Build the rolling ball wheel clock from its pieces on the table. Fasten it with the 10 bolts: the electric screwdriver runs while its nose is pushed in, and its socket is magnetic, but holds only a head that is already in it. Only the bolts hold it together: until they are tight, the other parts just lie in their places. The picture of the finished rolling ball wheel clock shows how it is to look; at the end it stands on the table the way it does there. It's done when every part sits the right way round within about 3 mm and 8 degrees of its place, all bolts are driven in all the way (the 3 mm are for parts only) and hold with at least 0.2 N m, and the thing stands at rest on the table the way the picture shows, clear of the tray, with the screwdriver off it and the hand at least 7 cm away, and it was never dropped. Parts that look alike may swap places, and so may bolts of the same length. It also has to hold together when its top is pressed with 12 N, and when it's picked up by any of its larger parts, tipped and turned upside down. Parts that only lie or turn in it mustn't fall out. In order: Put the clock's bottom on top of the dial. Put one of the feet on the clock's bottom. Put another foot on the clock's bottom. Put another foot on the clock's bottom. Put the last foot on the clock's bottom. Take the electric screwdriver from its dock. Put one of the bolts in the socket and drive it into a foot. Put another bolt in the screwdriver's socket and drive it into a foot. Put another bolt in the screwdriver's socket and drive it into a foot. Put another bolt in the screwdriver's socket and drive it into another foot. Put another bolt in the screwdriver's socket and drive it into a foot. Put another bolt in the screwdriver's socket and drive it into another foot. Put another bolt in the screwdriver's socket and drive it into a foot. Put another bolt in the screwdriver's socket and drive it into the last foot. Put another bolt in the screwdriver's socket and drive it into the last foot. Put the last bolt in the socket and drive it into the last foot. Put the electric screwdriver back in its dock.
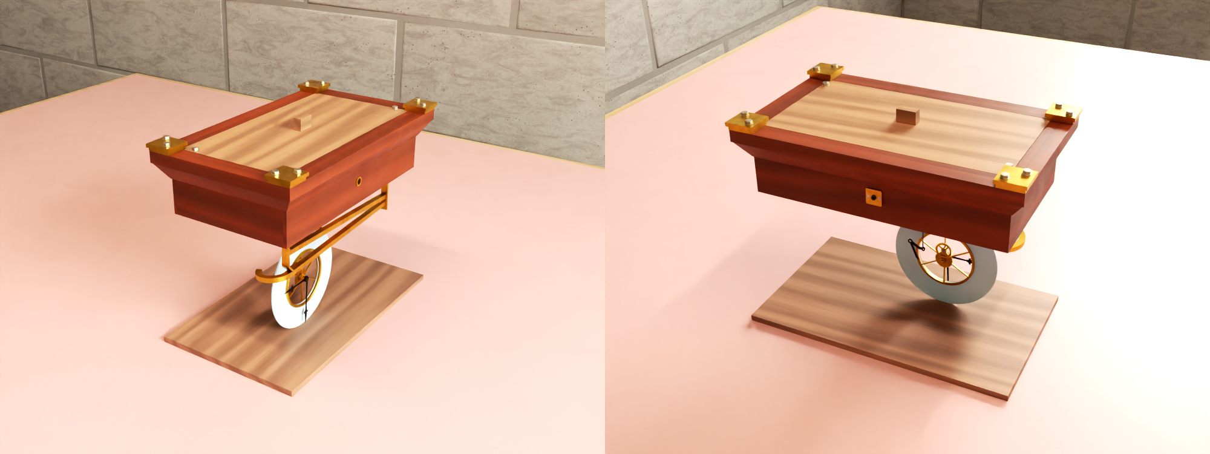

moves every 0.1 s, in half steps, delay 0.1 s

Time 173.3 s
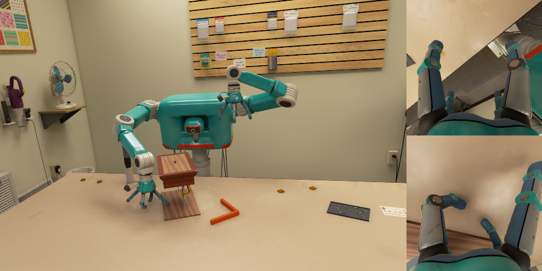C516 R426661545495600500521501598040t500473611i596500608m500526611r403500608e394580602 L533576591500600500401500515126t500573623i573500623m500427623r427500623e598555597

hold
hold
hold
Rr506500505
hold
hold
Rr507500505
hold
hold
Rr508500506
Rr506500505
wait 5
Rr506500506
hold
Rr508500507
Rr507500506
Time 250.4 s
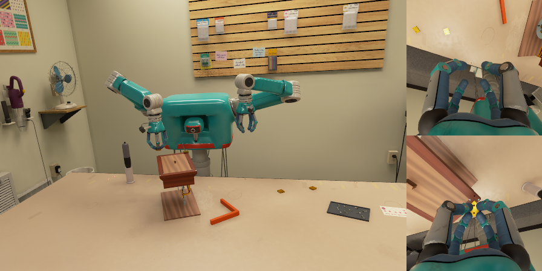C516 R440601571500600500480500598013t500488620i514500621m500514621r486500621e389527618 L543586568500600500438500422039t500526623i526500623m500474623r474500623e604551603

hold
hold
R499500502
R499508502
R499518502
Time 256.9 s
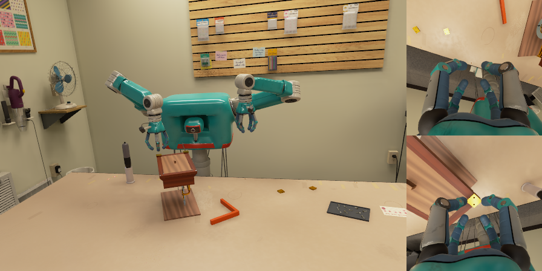C516 R440601571499600500480500598038t500474624i526500623m500526623r474500623e389527618 L544586568500600500438500422039t500526623i526500623m500474623r474500623e604551603

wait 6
R499494502
R497488501
R492478503
R477470512500498500500
R459468519500494500500
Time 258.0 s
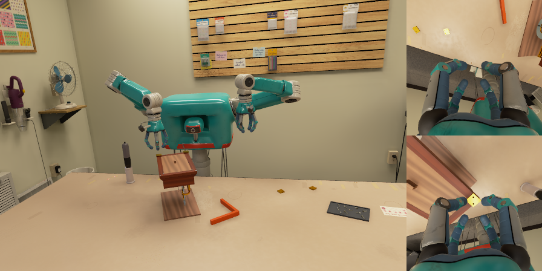C516 R438599572499600500480500598038t500474624i526500623m500526623r474500623e387525621 L544586568500600500438500422039t500526623i526500623m500474623r474500623e604551603

R440470528500492500500
R427472538500492500500
R417474544500492500500e434494560
R411476544500490500500
R412474540500490500500
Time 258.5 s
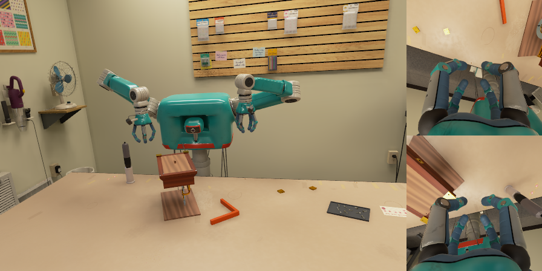C516 R419592580500600499472501596038t500474624i526500623m500526623r475500623e369524635 L544586568500600500438500422039t500526623i526500623m500474623r474500623e604551603

R414472536502490501500
R422476533502490501500
R434482530500492500500e462510551
R453488523500494500500
R471490516
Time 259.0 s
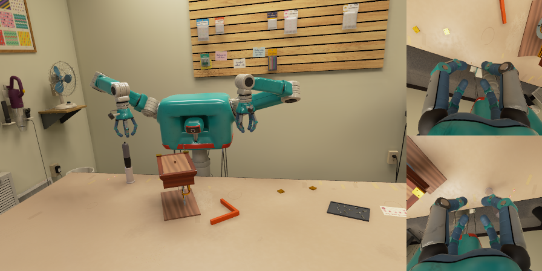C516 R398586589500600499464501593038t500474624i526500623m500526623r475500623e356527650 L543585568500600500438500422039t500526623i526500623m500474623r474500623e604551603

R487494510
hold
hold
R500496500
hold
hold
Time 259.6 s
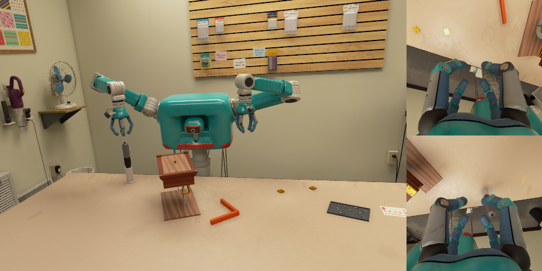C516 R395586590500600500463500593038t500474624i526500623m500526623r475500623e355528651 L544586568500600500438500422039t500526623i526500623m500474623r474500623e604551603

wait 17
B499500501
R504496500499498502500 L505498504 B494500508
R512496492499496502500 L515496511500496500500 B485500519
R524494485500492500500 L530494522500492500500 B476500531
R535494480500490500500 L540494529499492502500 B468500543
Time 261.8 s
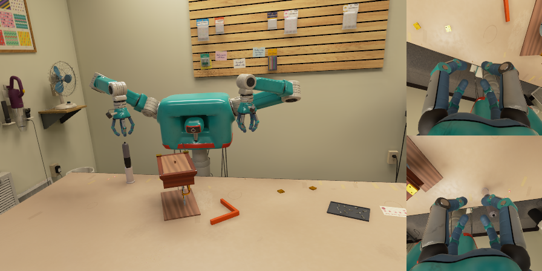C516 R400586590500600500458500591038t500474624i526500623m500526623r475500623e359527649 L549586576501600500442501418039t500526623i526500623m500474623r474500623e610551618

R539496476500490500500 L543498528500490500500 B461500555
R543498473500490500500 L544498528500488500500e529490548 B453501566
R542496479498490499500 L541496531498490499500 B448501575
R544496484498490499500 L538494532498492499500 B444501588
R546496485498490499500 L536496531500492500500 B441502595
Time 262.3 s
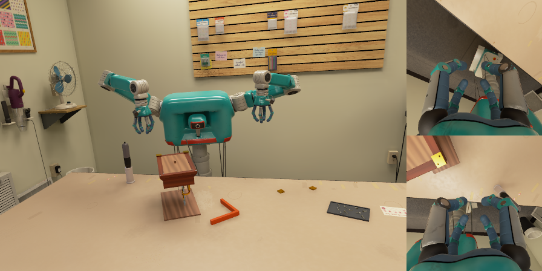C516 R428586597500600500435500576038t500474624i526500623m500526623r475500623e377525644 L576585623501600499466500406039t500526623i526500623m500474623r474500623e624550683

R541498485500492500500 L531498529500492500500 B440502602
R532496492500494500500 L521496527500492500500 B441502604
R519496497 L512496518 B443504602
R506498501 B446505599
R496498500 L498498495 B451505595
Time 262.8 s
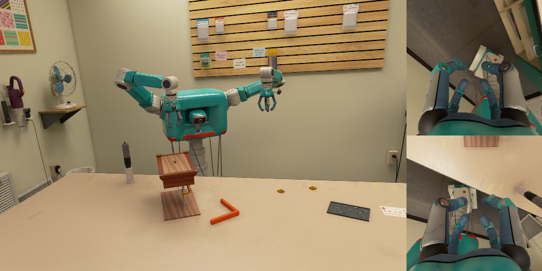C516 R461586617500600500414500551038t500474624i526500623m500526623r475500623e396525647 L592586690500600500498500400039t500526623i526500623m500474623r474500623e617549761

R485498500498502499500 L495496487500502500500 B457507588
R477500497500506500500 L493498477500506500500 B464508579
R470498498500508500500 L489498471500508500500 B471508570
R464498497500508500500e467498511 L486496463500508500500 B479509558
R459500499500508500500 L485496459500508500500 B488510547
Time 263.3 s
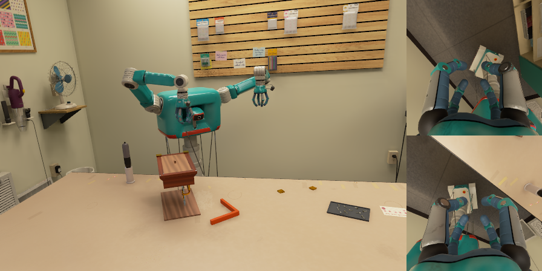C516 R468586634500600499408500539038t500474624i526500623m500526623r475500623e399525652 L588586725500600500512499401039t500526623i526500623m500474623r474500623e605550794

R457498498502510501500 L486498457501508498500 B498511535
R459498495502510501500 L490500454502510501500 B507511526
R462498496500508500500 L489500460502510501500 B515512522
R477498498500506500500 L494498473500506500500 B524512519
R487498499 L498498484 B532513522
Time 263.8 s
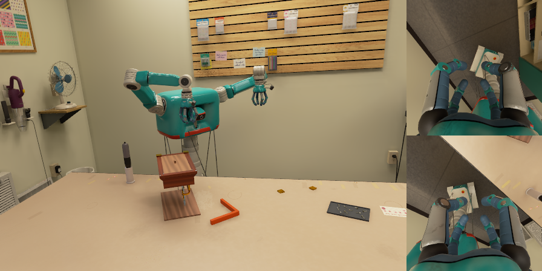C516 R478586632500600499405501532038t500474624i526500623m500526623r475500623e409527638 L591586730501600500519500402039t500526623i526500623m500474623r474500623e604551798

R503500497 L505498498 B538514534
R522498501499496502500 L506498520500496500500 B544515543
R530496507500492500500 L506498531500494500500 B549516548
R529496508500494500500 L503500528500494500500 B552517552
R523498508500496500500 L502498521500496500500 B553518554
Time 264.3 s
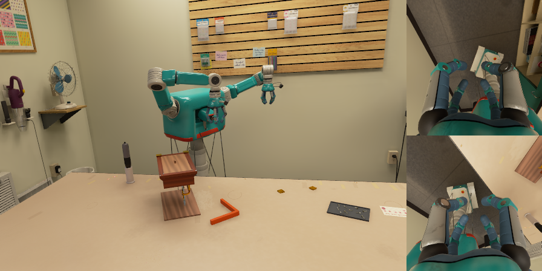C516 R524586619500600500400500508038t500474624i526500623m500526623r475500623e459526609 L610586742501600500542500409039t500526623i526500623m500474623r474500623e605551813

R514496508e515492506 L501496518500496500500 B553520554
R508498508 L501498512 B550522551
R497496507 L503496503500502500500 B547524545
R488496503500502500500 L507496494500504500500 B543526537
R486496498500506500500 L512498488500506500500 B537527530
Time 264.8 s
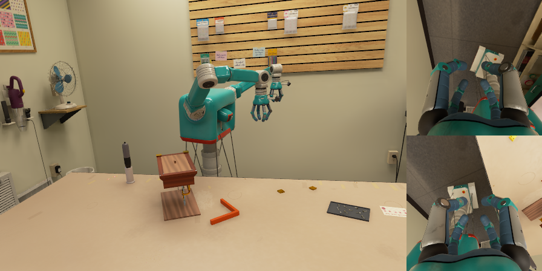C516 R579586619500600500402500480038t500474624i526500623m500526623r475500623e517525590 L627585761501600501566500425039t500526623i526500623m500474623r474500623e602551826

R480496496500508500500 L511496485500506500500e511496485 B529528521
R474496491500508500500 L511496481500506500500 B520530508
R465494485500508500500 L510494472498510499500 B511531495
R462496481500510500500 L513494466499512497500 B503532484
R461496480501510498500 L512496464501510498500 B500532474
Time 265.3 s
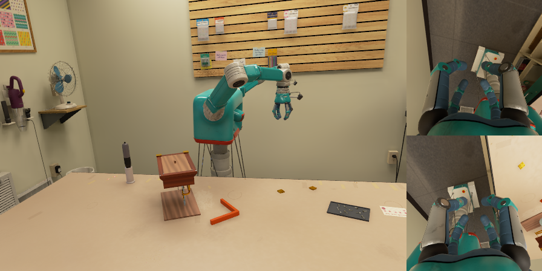C516 R597586618500600500403500476038t500474624i526500623m500526623r475500623e531526583 L639586762500600500569500428039t500526623i526500623m500474623r474500623e609551822

R464496482501508498500 L508498466500508500500 B503531475
R480498487500506500500 L508500477500506500500 B508530466
R480498485499506502500 L513500471500506500500 B513530448
R461498474499510502500 L511496450500510500500 B518528431
R448498468500514500500 L508496438500514500500 B521526420
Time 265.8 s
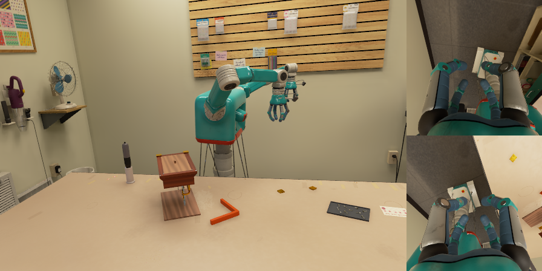C516 R587586607500600500400500490038t500474624i526500623m500526623r475500623e519529577 L651586743500600500558500418039t500526623i526500623m500474623r474500623e630552804

R453498473500512500500 L507498444500512500500 B524524412
R459496480500510500500 L501498454500508500500 B528521405
R466498483500508500500 L495496461500508500500 B531518400
R472500483500506500500 L494498464500506500500 B532515395
R473496488500504500500 L490496469501504498500 B533511393
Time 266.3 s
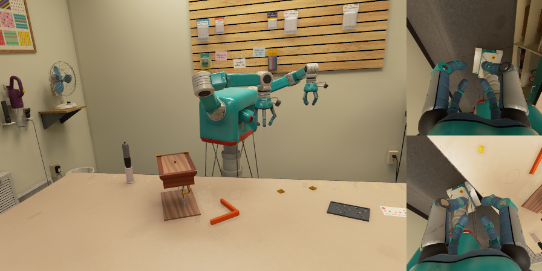C516 R564586586500600500403500524038t500474624i526500623m500526623r475500623e489534577 L668586693500600500527500404039t500526623i526500623m500474623r474500623e668552757

R475496491 L488496477501504498500 B534507394
R483498490 L489498486 B534503394
R485498489499502502500 L488498488 B534500395
R489496491499500502500 L486496496498498499500 B533496404
R505498489500494500500 L493496512498494499500 B532493419
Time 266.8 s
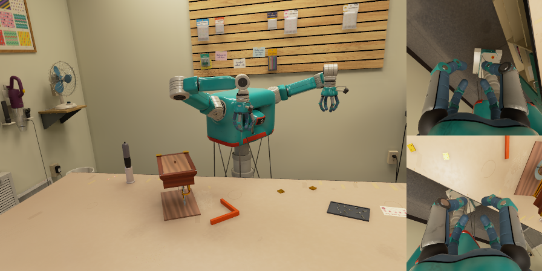C516 R535586573500600499417500556038t500474624i526500623m500526623r475500623e462536592 L669585638501600500493500400039t500526623i526500623m500474623r474500623e693552698

R523498484500490500500 L502498525500492500500 B530490434
R538496479500488500500 L513496539500488500500 B528488453
R546496475500486500500e546472475 L521496546500484500500 B525486473
R553496475500486500500 L526498551499484502500 B520485484
R544496480498488499500 L522498545499488502500 B514483492
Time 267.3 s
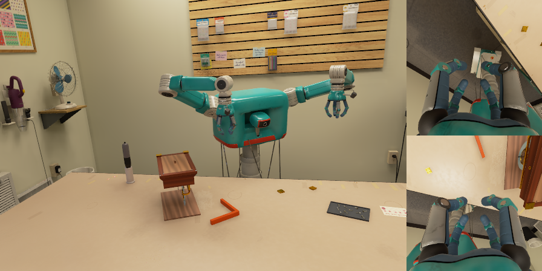C516 R521586563500600500427500568038t500474624i526500623m500526623r475500623e459531599 L665586607501600500478500403039t500526623i526500623m500474623r474500623e704551664

R532496486498488499500 L517494540500490500500 B510482502
R530496487500490500500 L516494533500490500500 B505481513
R531496490500492500500 L518498530500492500500
R519496495 L510498522500496500500
R497496503 L497496503
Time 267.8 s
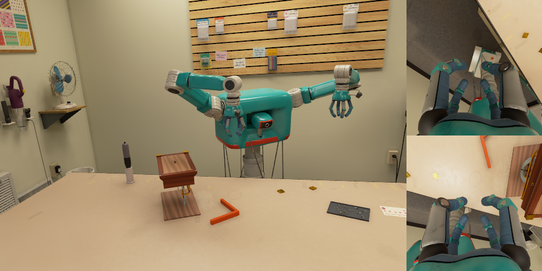C516 R531586556499600500421500562038t500474624i526500623m500526623r475500623e468529591 L670586611500600500485500401039t500526623i526500623m500474623r474500623e708551670

R484498506500504500500 L490496489500502500500
R487498505 L493498490
L497498497500502500500
R497496503
R497496503 L498494499
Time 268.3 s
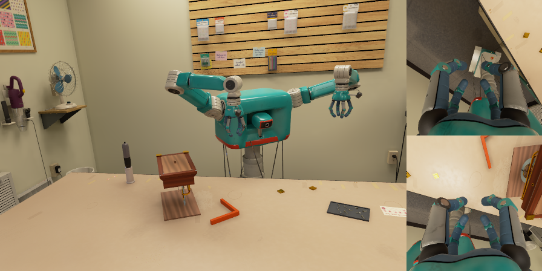C516 R529586556499600500422500563038t500474624i526500623m500526623r475500623e466529592 L669586610500600500484500401039t500526623i526500623m500474623r474500623e708551668

hold
R499498502 L499498502 B500500500
hold
R500498500
R498494504 L499494502
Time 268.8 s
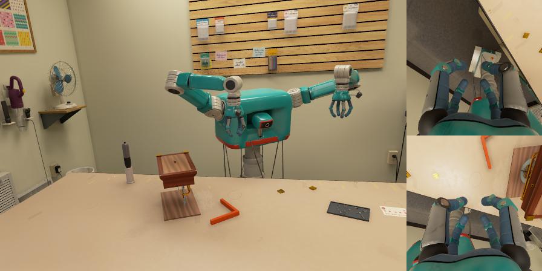C516 R529586556499600500422499563038t500474624i526500623m500526623r475500623e466530591 L669586609500600500484500401039t500526623i526500623m500474623r474500623e708551668

hold
hold
R499498502
hold
hold
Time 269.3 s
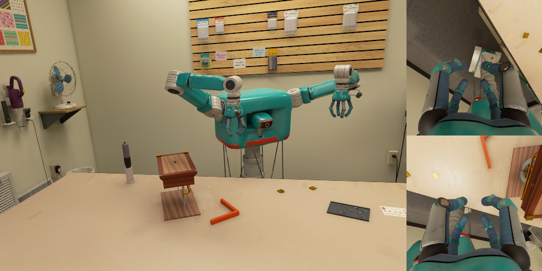C516 R529586556499600500422500563038t500474624i526500623m500526623r475500623e466530592 L669586609500600500485500401039t500526623i526500623m500474623r474500623e708551668

hold
hold
hold
hold
hold
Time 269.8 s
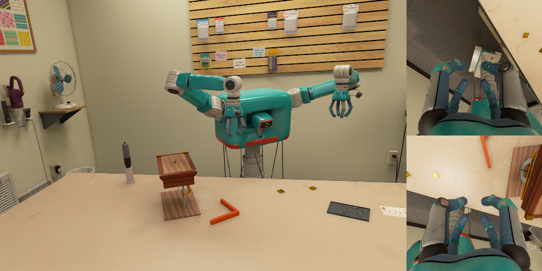C516 R529586556499600500422500563038t500474624i526500623m500526623r475500623e466530592 L669586609500600500484500401039t500526623i526500623m500474623r474500623e708551668

hold
R500496500
hold
hold
hold
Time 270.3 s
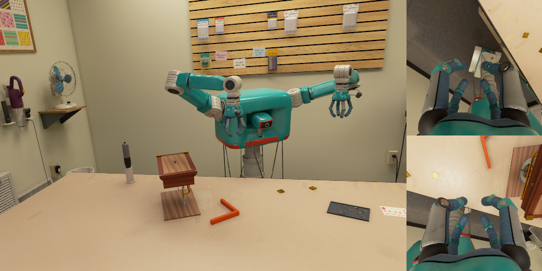C516 R529586556499600500422500563038t500474624i526500623m500526623r475500623e466530592 L669586609500600500484500401039t500526623i526500623m500474623r474500623e708551667

hold
hold
hold
hold
hold
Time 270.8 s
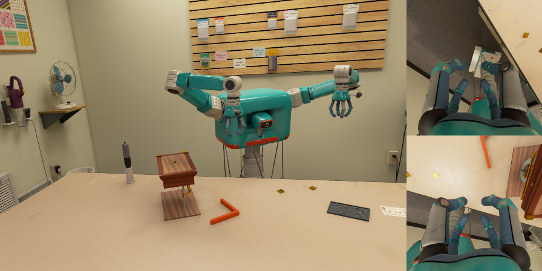C516 R529586556499600500422500563038t500474624i526500623m500526623r475500623e466530592 L669586609500600500484500401039t500526623i526500623m500474623r474500623e708551667

hold
hold
hold
hold
hold
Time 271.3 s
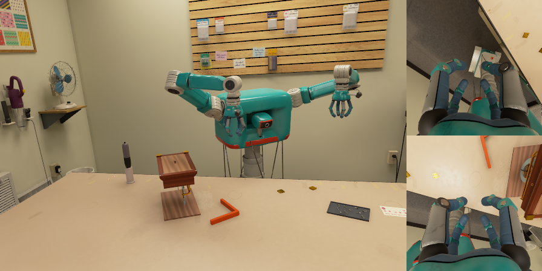C516 R529586556499600500422500563038t500474624i526500623m500526623r475500623e466530592 L669586609500600500484500401039t500526623i526500623m500474623r474500623e708551667

hold
hold
hold
hold
hold
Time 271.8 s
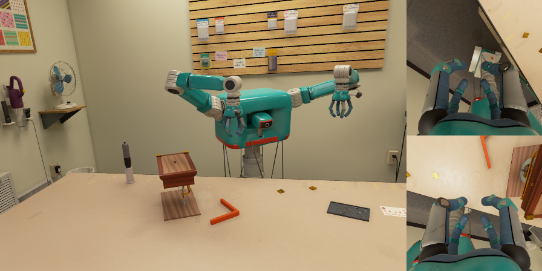C516 R529586556499600500422500563038t500474624i526500623m500526623r475500623e466530592 L669586609500600500484500401039t500526623i526500623m500474623r474500623e708551667

hold
hold
hold
hold
hold
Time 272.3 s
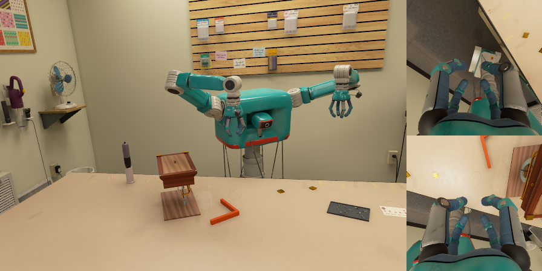C516 R529586556499600500422500563038t500474624i526500623m500526623r475500623e466530592 L669586609500600500484500401039t500526623i526500623m500474623r474500623e708551667

hold
hold
hold
hold
hold
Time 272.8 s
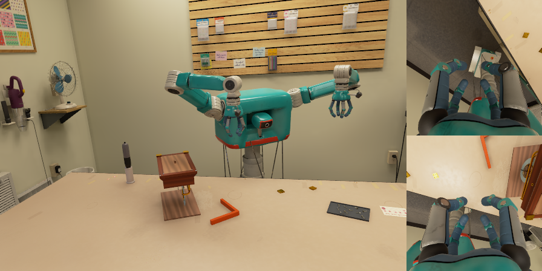C516 R529586556499600500422500563038t500474624i526500623m500526623r475500623e466530592 L669586609500600500484500401039t500526623i526500623m500474623r474500623e708551667

hold
hold
hold
hold
hold
